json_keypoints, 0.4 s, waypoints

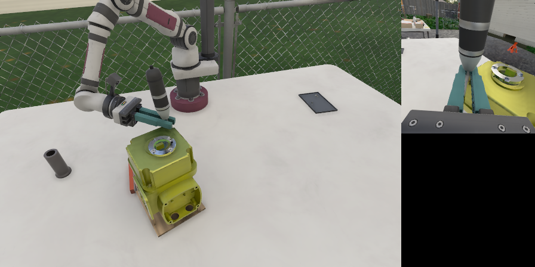R 400 -115 207, 51 85 -14, 86 -51 2, 10. Camera 866 -125 561, -74 15 -65, 22 97 -4
{"arm": {"points": [339.1, -217.5, 223.9, 387.0, -107.9, 206.6, 412.5, -122.9, 207.2]}}

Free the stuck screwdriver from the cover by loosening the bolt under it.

{"arm": {"points": [314.3, -199.1, 225.2, 391.7, -108.6, 207.7, 405.8, -122.8, 208.0]}}
